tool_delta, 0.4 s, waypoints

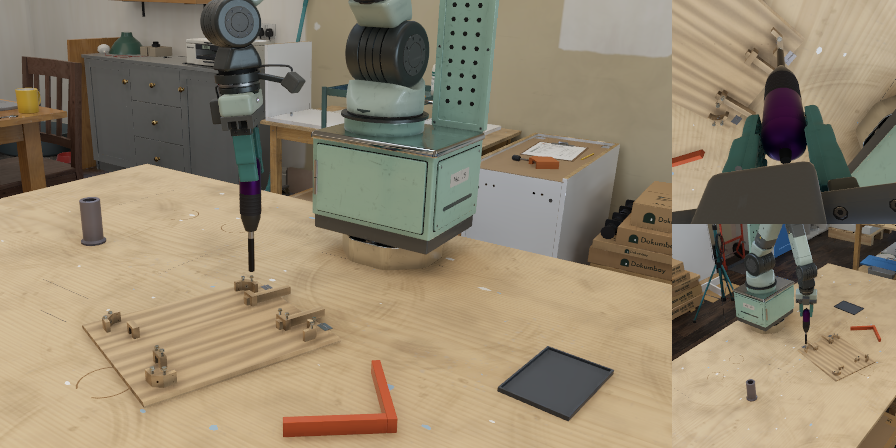R -127 270 1036, 12 99 0, 7 -1 100, 34. Camera 485, 1 33 95, 100 -2 0

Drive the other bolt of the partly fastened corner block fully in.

R500500505500500500466
